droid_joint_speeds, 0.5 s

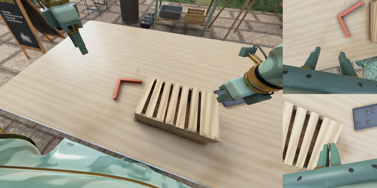R joints 106 52 -83 129 -132 113 8, 459 -193 148, 19 1 -98, 52 -85 9, 6. L joints 148 66 -115 114 -109 119 -25, 452 330 246, -1 0 -100, -50 -86 0, 49. Torso joints 198. Base. Head 18 57. Camera 198 22 457, 52 17 -84, 31 -95 0

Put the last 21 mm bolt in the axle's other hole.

[0.06, -0.72, -0.15, -0.29, 0.47, 0.57, 0.03, 0.97, 0.00, 0.00, 0.00, 0.00, 0.00, 0.00, 0.00, 0.56, 0.000, 0.000, 0.000, 0.000, 0.00, 0.00]
